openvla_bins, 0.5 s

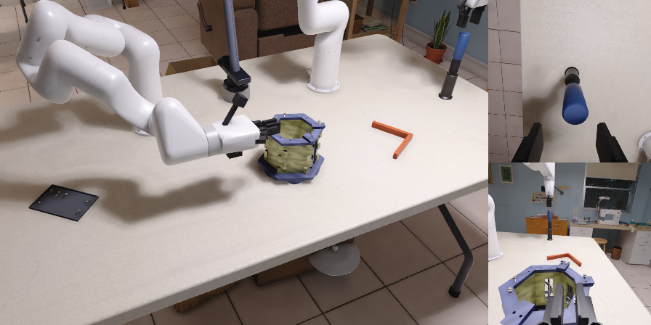R 64 -89 1137, 91 -23 35, 42 51 -75, 12. L 732 -469 1458, 0 79 62, -86 31 -40, 56. Camera 1572, 0 -79 -62

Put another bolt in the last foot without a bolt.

40 131 114 85 93 150 35 128 128 128 128 128 128 159
